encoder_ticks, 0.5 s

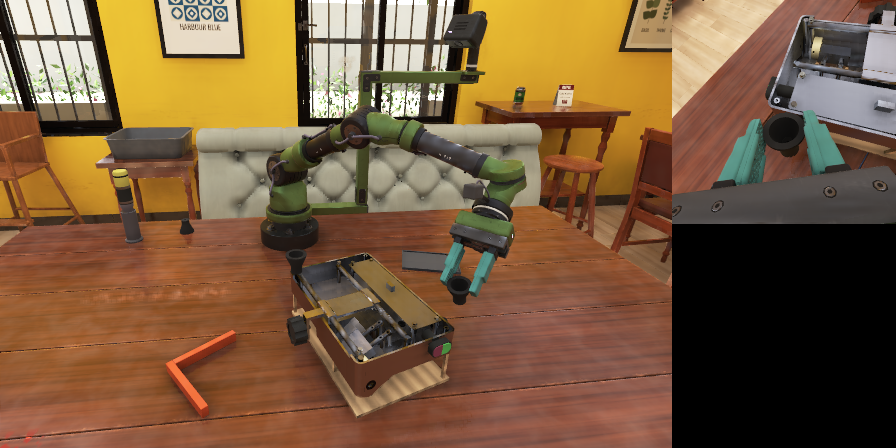R joints -35 56 21 52 -97 103 -105, 525 283 161, 50 -52 -69, -72 -69 0, 41. Camera 1075 -5 535, -90 12 -42, 13 99 1
1655,2688,2291,2636,948,3215,849,41

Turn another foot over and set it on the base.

1644,2704,2199,2705,822,3130,944,33
